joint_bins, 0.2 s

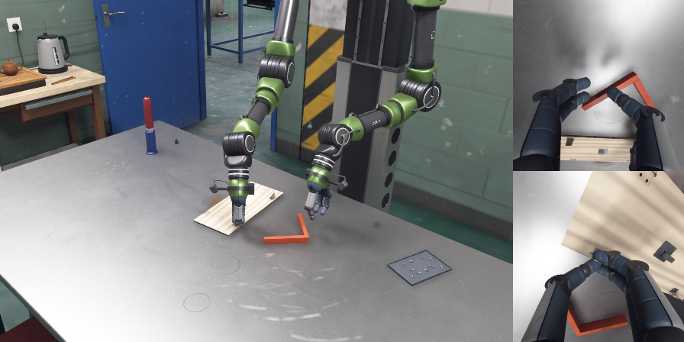R joints -20 20 54 17 -44 148, 566 -24 32, -8 -8 -99, -73 -68 12, 0, tips 0 -5 144, 12 3 145, -12 3 145. L joints -16 -16 100 -19 -47 -149, 413 151 66, 0 -1 -100, 100 10 0, 24, tips 0 21 145, 12 -20 147, -12 -20 147. Torso joints 753. Base. Camera 1453 824 836, -67 -59 -46, -67 75 2

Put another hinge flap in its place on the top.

123 126 130 114 132 135 0 128 128 128 128 128 128 128 128 128 128 128 128 128 128 128 48 128 128 128 128 128 128 128 128 128 128 128 128 128
